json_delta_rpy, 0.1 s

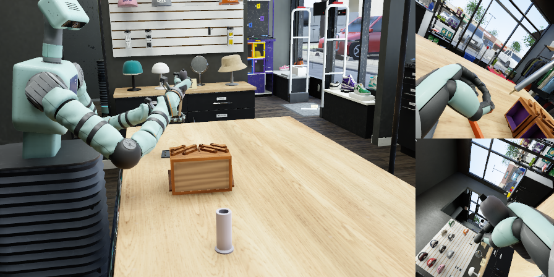R 500 45 370, -21 88 43, 98 21 4, 0, tips 11 45 98, 17 25 96, 5 35 64. L 501 110 171, 18 -97 -16, -98 -18 -5, 0, tips 15 -35 90, 16 -43 91, 5 -37 58. Base. Camera 354 -1507 543, 16 95 -27, 99 -17 -3

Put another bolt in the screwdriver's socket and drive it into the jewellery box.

{"right": {"position": {"x": 3.9, "y": -12.5, "z": -1.9}, "rotation": {"roll": -2.1, "pitch": 1.2, "yaw": -3.2}, "thumb": {"thumb_x": 0.9, "thumb_y": 0.9, "thumb_z": -0.9}}, "left": {"position": {"x": 2.0, "y": 6.3, "z": -5.2}, "rotation": {"roll": 4.1, "pitch": -1.1, "yaw": -0.2}, "thumb": {"thumb_x": -0.9, "thumb_y": 5.9, "thumb_z": 2.0}, "index": {"index_x": -1.8, "index_y": -5.0, "index_z": 2.0}, "middle": {"middle_x": 0.0, "middle_y": 1.0, "middle_z": 0.9}}}
